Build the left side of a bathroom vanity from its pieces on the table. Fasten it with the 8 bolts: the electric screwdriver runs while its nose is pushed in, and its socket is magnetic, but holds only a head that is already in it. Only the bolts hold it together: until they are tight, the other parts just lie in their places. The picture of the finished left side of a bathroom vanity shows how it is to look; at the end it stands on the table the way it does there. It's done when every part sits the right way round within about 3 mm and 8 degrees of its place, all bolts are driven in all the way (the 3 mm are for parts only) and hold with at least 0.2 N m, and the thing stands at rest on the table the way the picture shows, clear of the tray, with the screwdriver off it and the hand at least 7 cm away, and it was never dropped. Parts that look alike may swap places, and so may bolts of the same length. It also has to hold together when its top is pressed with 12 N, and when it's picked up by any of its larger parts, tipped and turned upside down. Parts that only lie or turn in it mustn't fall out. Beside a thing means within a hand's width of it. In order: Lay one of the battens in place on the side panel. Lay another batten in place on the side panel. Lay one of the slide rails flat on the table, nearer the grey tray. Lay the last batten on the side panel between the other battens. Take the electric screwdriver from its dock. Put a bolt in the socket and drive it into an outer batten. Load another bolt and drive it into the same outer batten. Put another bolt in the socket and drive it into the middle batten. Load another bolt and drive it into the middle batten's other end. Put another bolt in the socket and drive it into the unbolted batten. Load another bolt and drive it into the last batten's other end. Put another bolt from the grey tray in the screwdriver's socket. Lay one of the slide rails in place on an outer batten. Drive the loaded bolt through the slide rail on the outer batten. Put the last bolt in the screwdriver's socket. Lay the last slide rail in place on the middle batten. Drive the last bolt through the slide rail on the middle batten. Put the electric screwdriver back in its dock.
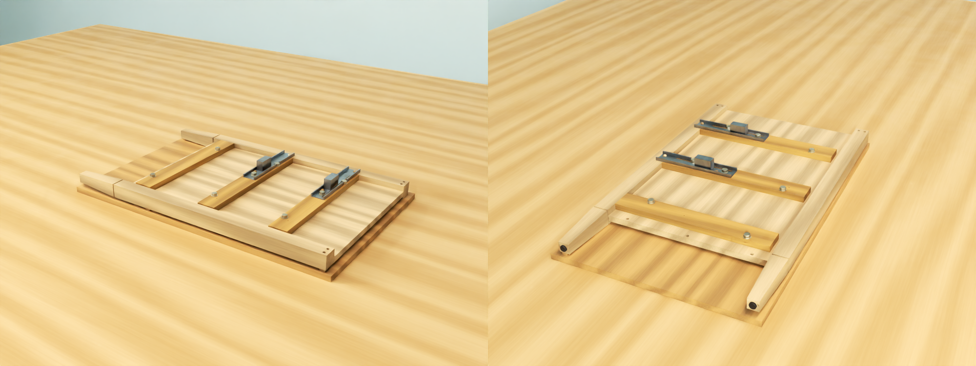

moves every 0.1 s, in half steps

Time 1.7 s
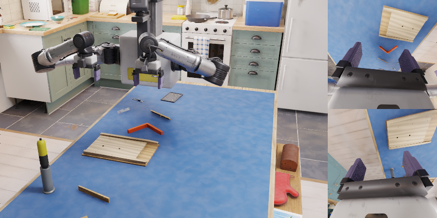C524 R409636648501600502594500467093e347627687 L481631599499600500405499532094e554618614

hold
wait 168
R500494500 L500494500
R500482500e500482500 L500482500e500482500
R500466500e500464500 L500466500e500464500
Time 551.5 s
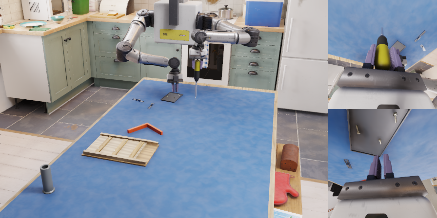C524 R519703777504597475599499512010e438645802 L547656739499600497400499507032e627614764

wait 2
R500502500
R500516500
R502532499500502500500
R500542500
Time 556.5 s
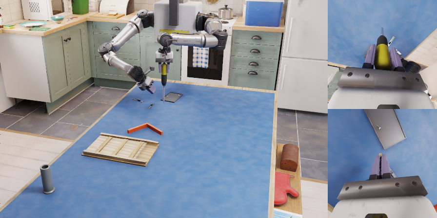C524 R484700773565572525562469428001e409653826 L499657723499600497400499507032e578615752

R447484494546522480500 L497498499
R445482493549520481500
R449484492548516484500
R457488492540512487500
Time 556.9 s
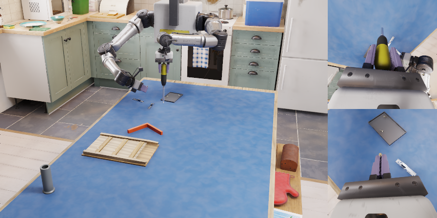C524 R473697771578551537548490413001e408654828 L499657723498600497400499507032e578615752

R467490494533510490500
R477492497523506492500
R486496497514502496500
R493498499
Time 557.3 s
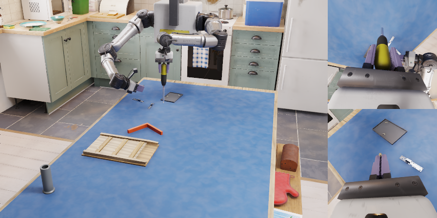C524 R468695770582541541544501410001e409654827 L499657723499600497400499507032e578615752

R497500499502500499500
R500500500
hold
hold
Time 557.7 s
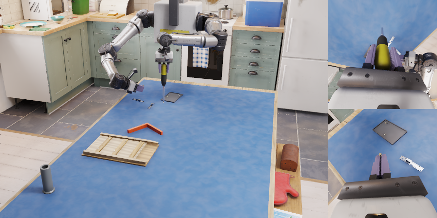C524 R468695770582541541544502410001e409654827 L499657723499600497400499507032e578615752

hold
B505500500
B513500500
B522501500
